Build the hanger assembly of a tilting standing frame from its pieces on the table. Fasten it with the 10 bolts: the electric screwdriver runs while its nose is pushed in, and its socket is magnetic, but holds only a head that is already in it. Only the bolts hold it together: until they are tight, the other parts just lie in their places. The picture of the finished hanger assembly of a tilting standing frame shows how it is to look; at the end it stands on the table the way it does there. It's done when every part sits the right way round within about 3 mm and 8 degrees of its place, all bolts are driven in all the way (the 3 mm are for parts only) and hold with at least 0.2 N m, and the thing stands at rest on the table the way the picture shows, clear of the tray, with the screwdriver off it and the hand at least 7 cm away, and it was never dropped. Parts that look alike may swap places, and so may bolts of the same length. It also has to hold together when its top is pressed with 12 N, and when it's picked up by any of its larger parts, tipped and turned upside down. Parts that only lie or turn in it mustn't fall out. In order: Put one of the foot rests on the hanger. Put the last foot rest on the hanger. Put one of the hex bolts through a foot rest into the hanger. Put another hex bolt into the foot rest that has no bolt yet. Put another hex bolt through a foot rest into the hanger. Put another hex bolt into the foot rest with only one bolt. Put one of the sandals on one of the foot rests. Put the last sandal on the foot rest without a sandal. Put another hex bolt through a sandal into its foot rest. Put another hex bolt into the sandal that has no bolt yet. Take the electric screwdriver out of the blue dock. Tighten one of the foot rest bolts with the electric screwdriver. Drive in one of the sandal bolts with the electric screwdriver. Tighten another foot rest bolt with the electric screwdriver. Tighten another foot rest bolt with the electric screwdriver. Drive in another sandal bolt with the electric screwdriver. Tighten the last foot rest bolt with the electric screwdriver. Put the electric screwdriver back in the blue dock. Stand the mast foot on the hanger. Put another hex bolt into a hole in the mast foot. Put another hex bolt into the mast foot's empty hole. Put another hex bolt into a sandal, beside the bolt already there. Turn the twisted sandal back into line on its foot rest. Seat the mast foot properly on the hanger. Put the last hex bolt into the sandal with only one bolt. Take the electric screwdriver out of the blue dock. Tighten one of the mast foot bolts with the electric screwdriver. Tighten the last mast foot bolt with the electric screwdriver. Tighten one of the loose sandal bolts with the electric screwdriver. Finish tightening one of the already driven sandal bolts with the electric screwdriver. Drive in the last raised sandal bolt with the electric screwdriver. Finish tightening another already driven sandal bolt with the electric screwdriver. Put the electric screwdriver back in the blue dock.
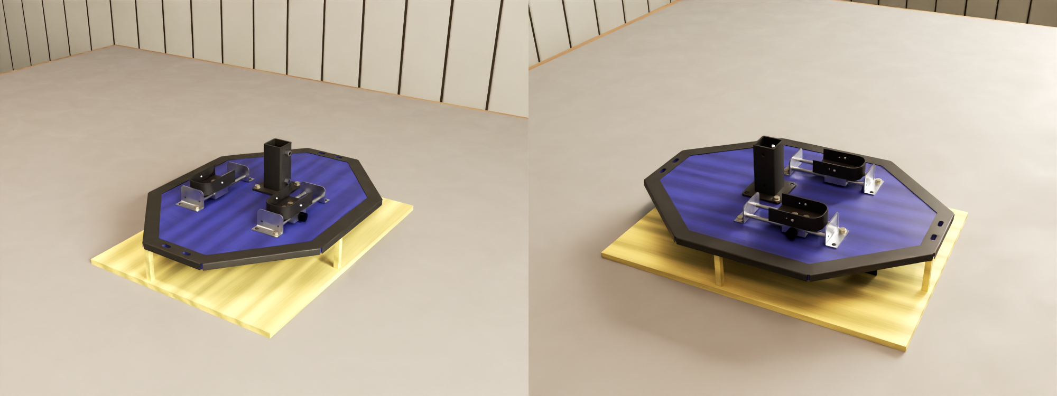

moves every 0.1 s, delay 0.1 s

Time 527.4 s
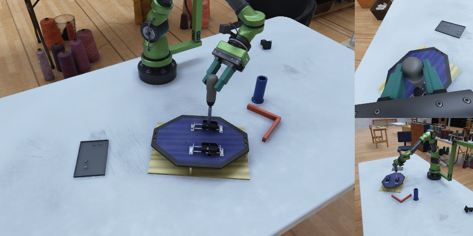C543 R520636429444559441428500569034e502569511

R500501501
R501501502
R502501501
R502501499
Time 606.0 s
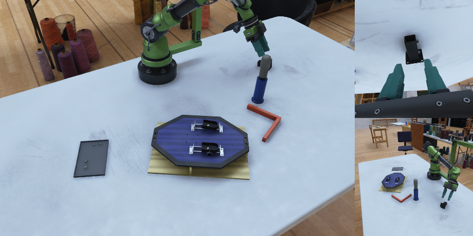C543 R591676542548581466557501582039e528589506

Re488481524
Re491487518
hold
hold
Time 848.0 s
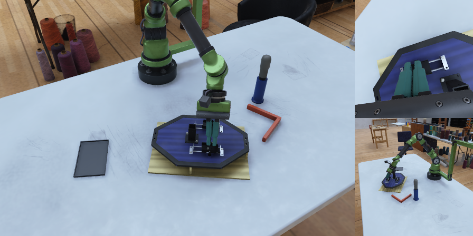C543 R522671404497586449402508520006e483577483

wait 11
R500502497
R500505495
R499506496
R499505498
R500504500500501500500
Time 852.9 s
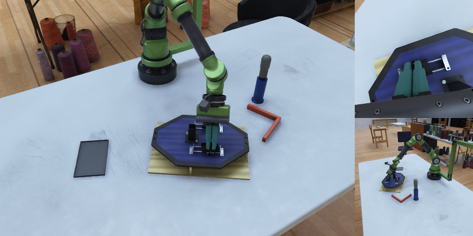C543 R521675404496586449403508521006e484579481

hold
hold
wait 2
R500500500
R500500500500501500514
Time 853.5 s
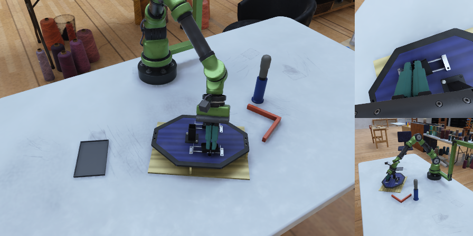C543 R521675404496586449403508521006e484579481

R500500499500501500504
hold
R500497500
R500493500
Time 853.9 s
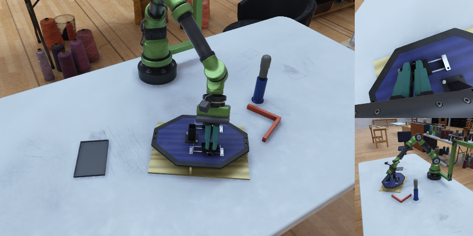C543 R521675404496586449403508522010e484579481

R500489500
R500487500500500500540
R499486500500500500540
R499485499500500500540
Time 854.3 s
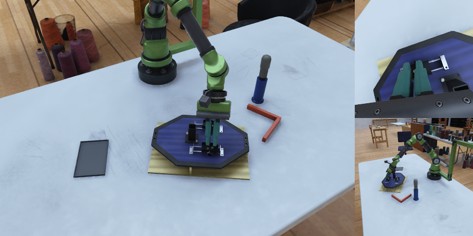C543 R521671404496586449403508522010e483578482

R500489499500500500540
R500496500500500500539
R500500500
hold
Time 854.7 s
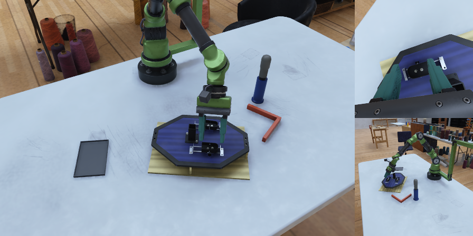C543 R521667404496586449403508522057e482576484

hold
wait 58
R500498500
R501489502
R503479505499499500500
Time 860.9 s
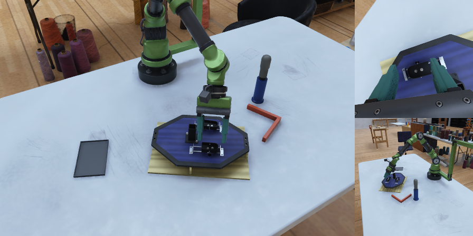C543 R521667404496586449403508522060e482576484

R508472516498497501500
R514470527497495502500
R519469535496494502500
R522469539495494502504
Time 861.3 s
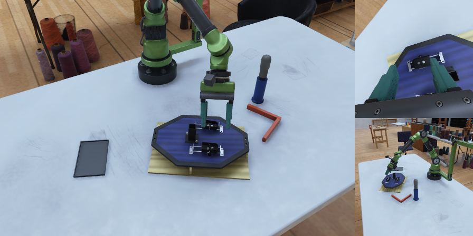C543 R525656410497584447402507517060e482571493

R523469540495494502500
R523469540495493501500
R524471541495493501500
R526474542495493502500
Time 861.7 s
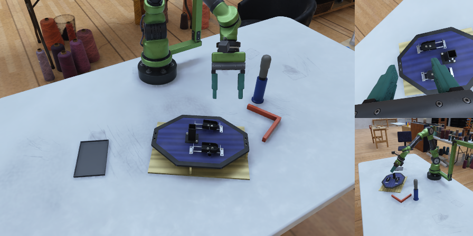C543 R534642427501580440400506507064e481564509

R526479544494492501500
R526484546494492501500
R527490547494492501500
R528495547494491501500
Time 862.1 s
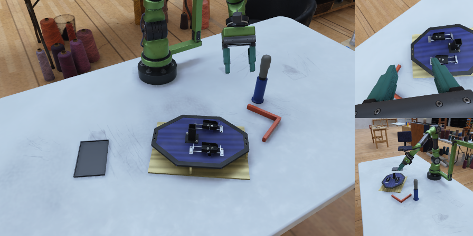C543 R545633446507574433400504495064e480562523

R528501547494491501500
R528506547494492500500
R528511546494492500500
R527514545494491500500
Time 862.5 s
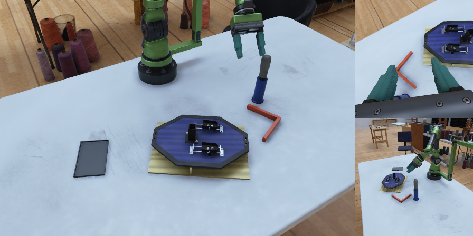C543 R557633467515568428402502482064e480562526

R525515544494492499500e519504480
R523513541495493499500
R518510532496494499500
R513508523497495500500
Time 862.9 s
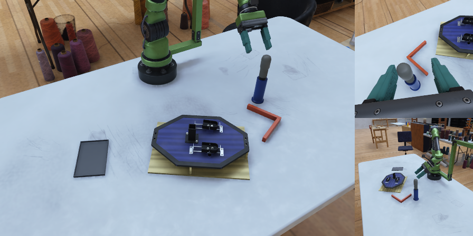C543 R569639487524560424405501470064e490564518

R506505512
hold
hold
hold
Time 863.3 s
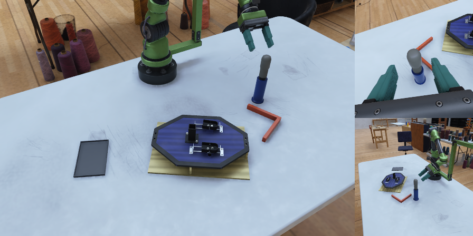C543 R571641492527559424406500467064e493565517

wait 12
R501502498
R502508493
R504513489
R505516487
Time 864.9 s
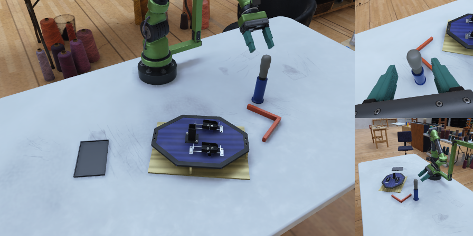C543 R572642490527559424406500467064e494565516

R505516486
R504514486
R504511488
R504509489
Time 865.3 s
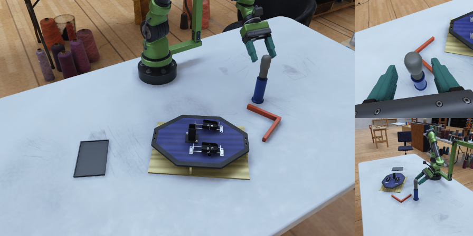C543 R574649485527559424406500467064e499568511

R503507491
R502504494
hold
R500500500
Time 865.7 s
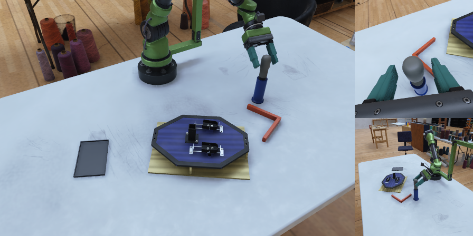C543 R575652481527559424406500467064e501570508

R500499501500500500460
R500500501500500500460
R500500500500500500460
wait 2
R500500500500500500460
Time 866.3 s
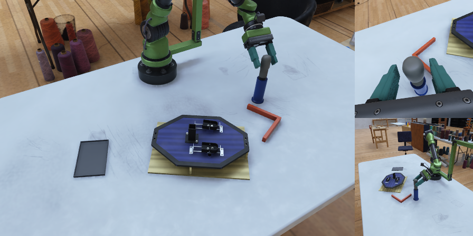C543 R575652481527559424406500467050e501570508

R500500500500500500464
hold
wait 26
R500496500
R500488500
